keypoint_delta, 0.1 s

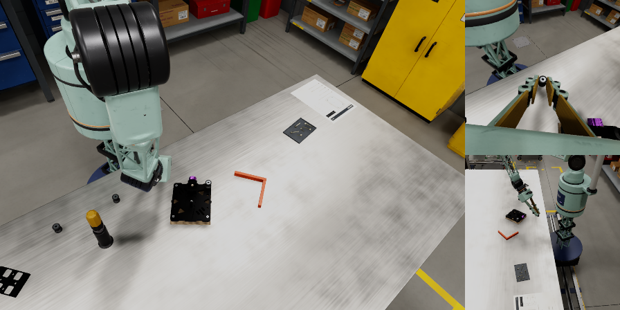R -186 960 751, 2 71 70, 100 -1 -2, 22. Base. Camera 1011, 7 76 64, 100 -9 0

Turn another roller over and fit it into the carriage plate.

R500488501511500500487500501 B500500500
